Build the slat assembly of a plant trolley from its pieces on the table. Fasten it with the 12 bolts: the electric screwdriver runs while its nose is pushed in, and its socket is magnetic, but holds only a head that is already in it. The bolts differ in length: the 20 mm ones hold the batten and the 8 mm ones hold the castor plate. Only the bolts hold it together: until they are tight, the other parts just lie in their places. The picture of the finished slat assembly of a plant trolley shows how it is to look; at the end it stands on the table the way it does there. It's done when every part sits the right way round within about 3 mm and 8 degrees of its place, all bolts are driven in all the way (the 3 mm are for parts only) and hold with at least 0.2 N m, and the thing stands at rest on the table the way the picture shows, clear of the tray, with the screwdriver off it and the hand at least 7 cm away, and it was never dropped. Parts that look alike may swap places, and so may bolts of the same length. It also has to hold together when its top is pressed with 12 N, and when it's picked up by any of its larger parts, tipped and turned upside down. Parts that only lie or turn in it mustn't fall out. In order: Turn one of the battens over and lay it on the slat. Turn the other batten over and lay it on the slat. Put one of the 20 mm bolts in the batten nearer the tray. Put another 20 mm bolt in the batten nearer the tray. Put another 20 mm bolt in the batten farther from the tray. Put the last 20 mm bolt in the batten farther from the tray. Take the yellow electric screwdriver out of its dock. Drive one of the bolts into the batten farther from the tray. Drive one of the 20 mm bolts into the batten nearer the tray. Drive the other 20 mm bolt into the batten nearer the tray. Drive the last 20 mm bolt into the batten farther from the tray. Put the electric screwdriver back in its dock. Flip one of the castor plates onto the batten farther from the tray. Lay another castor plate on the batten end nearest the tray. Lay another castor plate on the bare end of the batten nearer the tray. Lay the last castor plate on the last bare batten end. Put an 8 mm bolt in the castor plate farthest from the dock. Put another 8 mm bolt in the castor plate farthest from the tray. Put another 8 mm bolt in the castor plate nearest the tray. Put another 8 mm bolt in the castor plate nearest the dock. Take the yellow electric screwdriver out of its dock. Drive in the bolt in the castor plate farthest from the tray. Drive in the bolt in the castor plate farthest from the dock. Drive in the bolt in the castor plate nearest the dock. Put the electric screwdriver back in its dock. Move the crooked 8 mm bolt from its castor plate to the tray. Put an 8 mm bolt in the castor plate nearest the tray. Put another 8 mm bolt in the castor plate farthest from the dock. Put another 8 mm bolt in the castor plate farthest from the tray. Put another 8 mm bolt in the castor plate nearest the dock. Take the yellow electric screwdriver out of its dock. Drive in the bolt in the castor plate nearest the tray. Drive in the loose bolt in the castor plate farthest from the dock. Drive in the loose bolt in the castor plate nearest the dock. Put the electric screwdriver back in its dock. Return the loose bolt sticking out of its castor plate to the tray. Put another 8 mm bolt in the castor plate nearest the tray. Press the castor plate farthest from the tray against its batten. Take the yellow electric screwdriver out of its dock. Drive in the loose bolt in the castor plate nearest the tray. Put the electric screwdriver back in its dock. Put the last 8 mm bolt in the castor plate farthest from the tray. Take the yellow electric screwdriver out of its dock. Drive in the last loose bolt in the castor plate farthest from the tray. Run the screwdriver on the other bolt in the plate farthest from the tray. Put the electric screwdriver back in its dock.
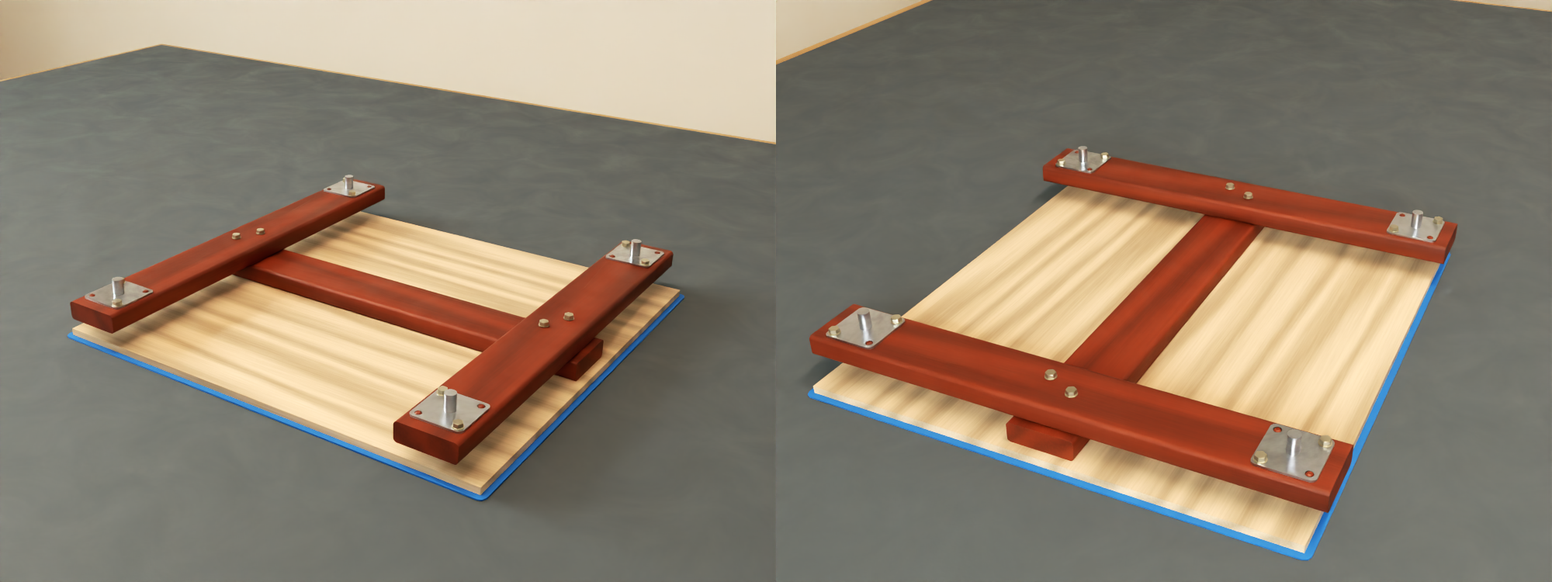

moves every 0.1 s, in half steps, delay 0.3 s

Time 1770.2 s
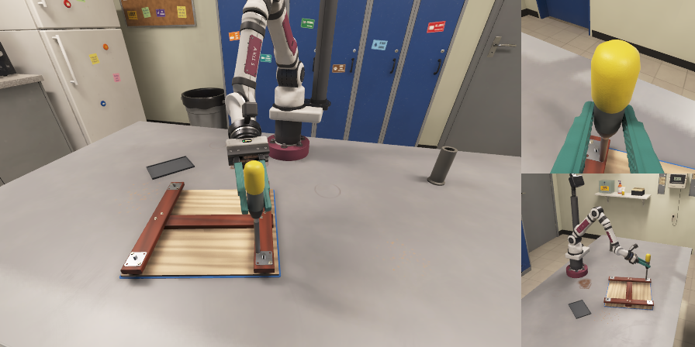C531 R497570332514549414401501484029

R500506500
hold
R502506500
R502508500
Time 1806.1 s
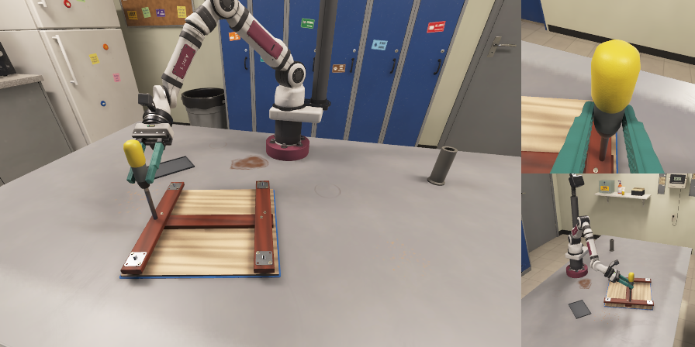C531 R433571360497550413400501504029

hold
hold
R502502500
R500498500
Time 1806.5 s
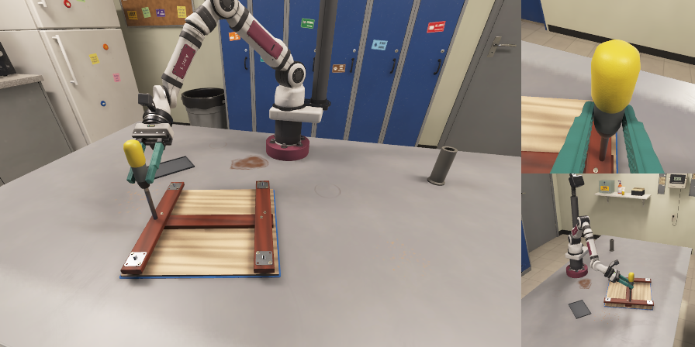C531 R433571360497550413400501504029

R500496500
R500492502
R502488506
R505486514
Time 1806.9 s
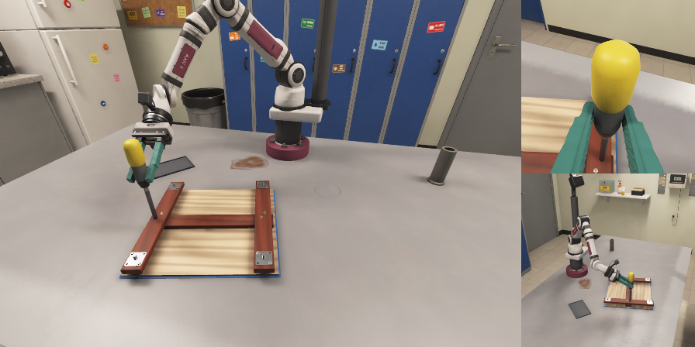C531 R433570360498550413400501503029

R509494521
R509502521
R507506512
R502508506
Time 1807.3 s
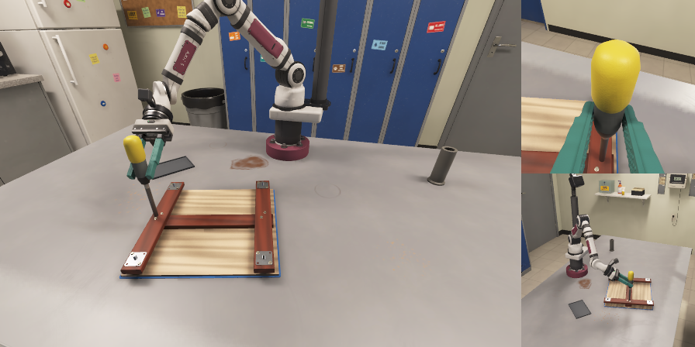C531 R434568361497550414400501504029

R502508502
R500508502
R500508500
R500508500
